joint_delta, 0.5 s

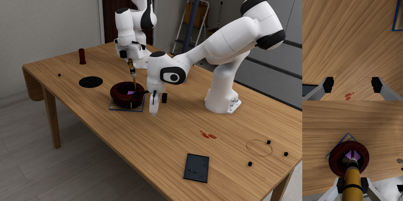R joints 25 -6 20 145 21 36 28, 384 -17 223, -4 21 -98, 0 98 21, 30. L joints -78 44 81 148 -67 49 -172, 467 276 114, 0 0 -100, -76 -66 0, 71. Camera 1236 1090 859, -57 -63 -53, -75 66 3

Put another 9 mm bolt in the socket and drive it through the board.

R497508507487466515532470 L499500500500500499500500
